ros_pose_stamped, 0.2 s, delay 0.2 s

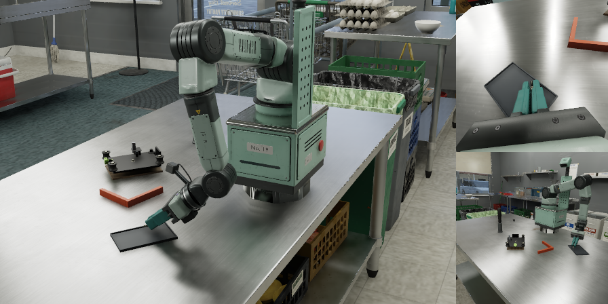R 178 378 28, 78 18 -60, 23 -97 0, 8. Camera -629 1469 713, 44 -83 -35, -88 -47 -2
pose: {position: {x: 0.1783, y: 0.3780, z: 0.0275}, orientation: {x: -0.888, y: -0.102, z: -0.445, w: 0.050}}
gripper: {position: 0.0081}

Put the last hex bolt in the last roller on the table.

pose: {position: {x: 0.2117, y: 0.3448, z: 0.0901}, orientation: {x: -0.907, y: -0.051, z: -0.417, w: 0.023}}
gripper: {position: 0.0053}
